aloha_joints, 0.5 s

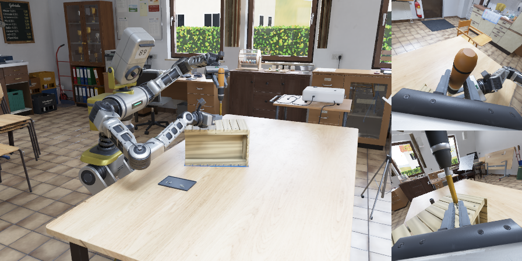R joints 59 29 -61 111 -143 31 29, 507 71 254, 56 82 -12, 83 -56 -1, 10. L joints 132 45 -109 93 -43 43 -20, 519 74 411, 43 -74 -51, -86 -50 0, 30. Torso joints 320. Base. Camera 846 -1460 662, -27 92 -29, 96 28 0
[2.301, 0.785, -1.902, 1.630, -0.754, 0.751, -0.348, 0.27, 1.038, 0.507, -1.066, 1.939, -2.490, 0.544, 0.514, 0.09, 0.320, 0.000, 0.000, 0.000]

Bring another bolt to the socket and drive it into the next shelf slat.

[2.307, 0.783, -1.904, 1.629, -0.757, 0.753, -0.340, 0.00, 1.009, 0.572, -1.045, 2.010, -2.483, 0.546, 0.518, 0.57, 0.320, 0.000, 0.000, 0.000]
